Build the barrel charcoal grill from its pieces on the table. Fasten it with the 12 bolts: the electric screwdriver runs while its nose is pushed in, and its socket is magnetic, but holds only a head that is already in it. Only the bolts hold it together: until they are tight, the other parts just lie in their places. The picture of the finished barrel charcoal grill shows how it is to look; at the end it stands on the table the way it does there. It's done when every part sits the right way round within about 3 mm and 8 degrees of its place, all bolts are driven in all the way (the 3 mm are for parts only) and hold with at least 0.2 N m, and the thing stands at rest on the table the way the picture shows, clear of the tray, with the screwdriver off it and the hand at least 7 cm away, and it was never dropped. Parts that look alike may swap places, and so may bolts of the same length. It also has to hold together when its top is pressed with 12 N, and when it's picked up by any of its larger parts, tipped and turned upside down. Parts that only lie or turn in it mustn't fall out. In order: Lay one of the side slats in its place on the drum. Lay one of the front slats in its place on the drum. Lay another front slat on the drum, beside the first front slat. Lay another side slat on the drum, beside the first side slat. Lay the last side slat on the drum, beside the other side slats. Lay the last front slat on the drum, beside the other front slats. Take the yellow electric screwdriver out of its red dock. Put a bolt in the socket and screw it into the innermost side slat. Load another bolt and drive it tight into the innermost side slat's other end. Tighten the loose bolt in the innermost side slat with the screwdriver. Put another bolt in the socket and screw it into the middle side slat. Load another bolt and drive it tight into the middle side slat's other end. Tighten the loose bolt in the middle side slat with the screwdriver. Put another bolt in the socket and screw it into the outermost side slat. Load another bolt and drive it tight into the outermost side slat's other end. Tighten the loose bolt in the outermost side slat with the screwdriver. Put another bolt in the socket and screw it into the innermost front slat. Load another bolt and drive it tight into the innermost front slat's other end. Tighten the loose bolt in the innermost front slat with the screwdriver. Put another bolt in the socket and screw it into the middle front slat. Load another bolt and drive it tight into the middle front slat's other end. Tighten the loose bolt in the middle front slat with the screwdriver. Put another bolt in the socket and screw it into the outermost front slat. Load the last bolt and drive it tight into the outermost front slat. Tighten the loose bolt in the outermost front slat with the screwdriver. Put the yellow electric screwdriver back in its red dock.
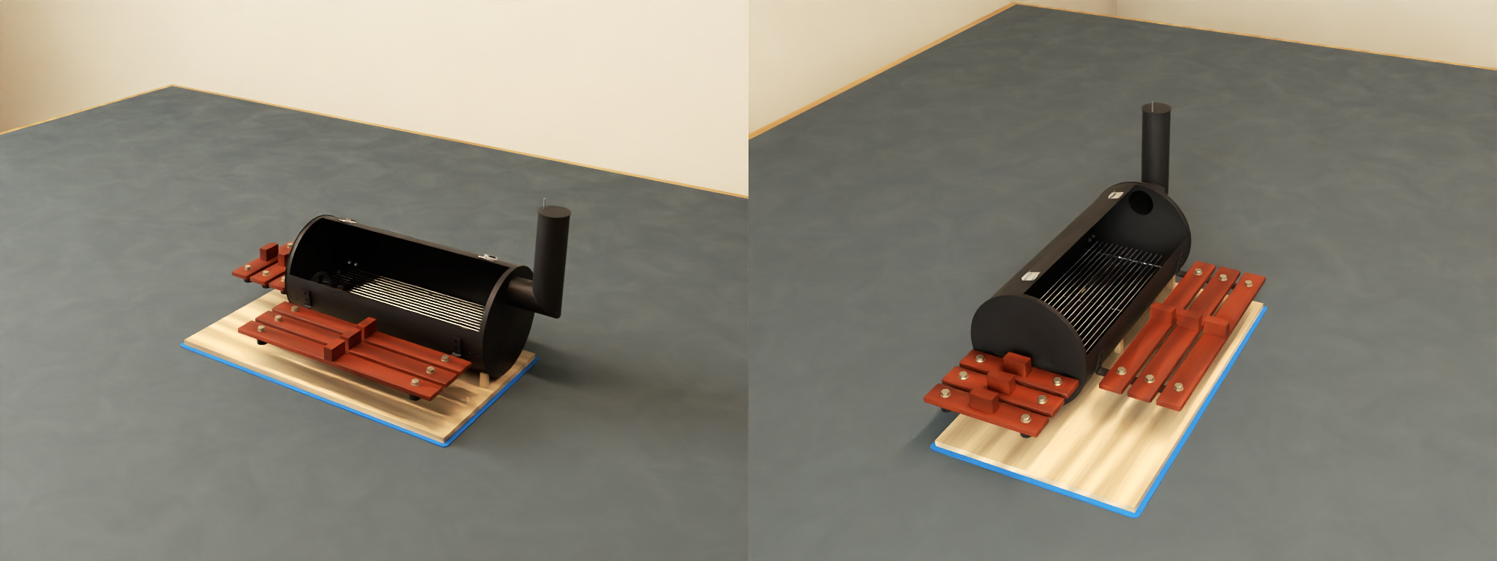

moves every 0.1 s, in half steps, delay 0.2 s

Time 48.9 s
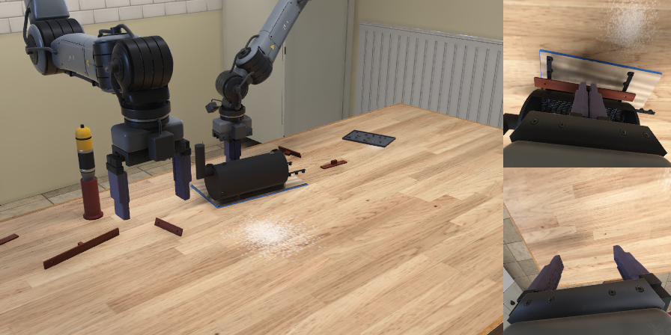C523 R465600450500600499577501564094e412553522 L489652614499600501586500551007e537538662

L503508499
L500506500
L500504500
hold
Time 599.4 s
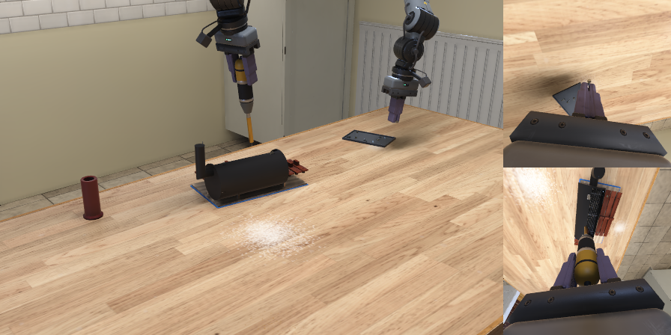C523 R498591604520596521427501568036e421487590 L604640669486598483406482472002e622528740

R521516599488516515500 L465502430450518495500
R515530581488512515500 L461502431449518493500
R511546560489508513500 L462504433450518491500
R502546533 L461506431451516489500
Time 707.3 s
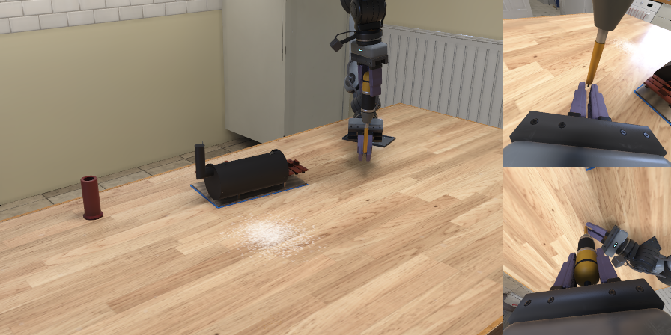C523 R578603621512599504459501591036e507503600 L577649621486543411401502517008e585553724

R498454499 L509506542504500500500
R477440499501498496500 L517512560519500497500
R446438494504498491500 L522516571536500490500
R419454488506496490500 L516514564547502489500
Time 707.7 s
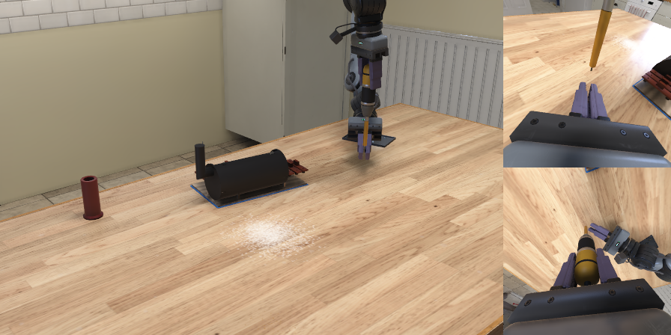C523 R576595622513599505458501591036e503499596 L579651629486549414401502517008e592552731

R403474490509494488500e382486450 L511514554552502488500
R397492490507492488500 L513512548553502486500
R395498489506492490500 L512510546553504486500
R395500493506492491500 L515506549552504488500
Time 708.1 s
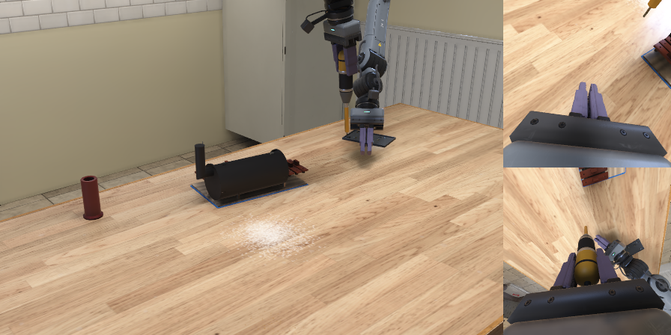C523 R553589619523597511454501589036e478496585 L582654644492581442402505519008e606543735

R397500494505490493500 L518502552552504488500
R398502492504490495500 L521500566553506486500
R397502490501492498500e394482508 L524494580553510486500
R395504489500492500500 L531488596547512489500
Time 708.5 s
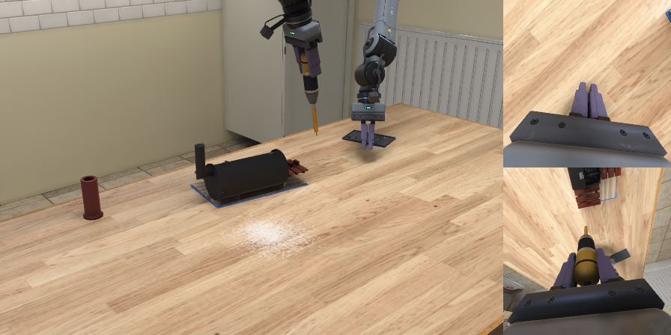C523 R533589617526595515449501586036e451495583 L586654655498596472403505524008e611538729

R396502487499492502500 L535484602541512488500
R394502491499492504500 L533486601542510486500
R392502490497492507500 L530488593549508485500
R391504487494492509500 L526492581552506484500
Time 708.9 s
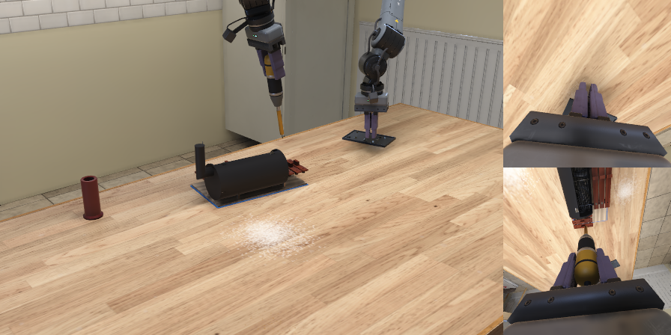C523 R506590614524596516443501582036e428491588 L594650680508599509407505535008e614535728

R394506486492492510500 L522496569552504484500
R393512488491492512500 L519514561549502485500
R395518489491492512500 L513532548541502488500
R411534491494494510500 L506536528524500492500
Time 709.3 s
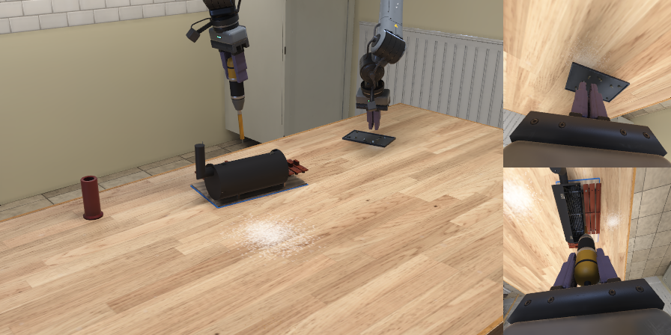C523 R485592611516598511438501579036e411487596 L598651694518590539408502539008e606538716

R432550493494498509500 L500532511510500495500
R463548496 L503522503
R486536499499500502500 L500514500
R498522499
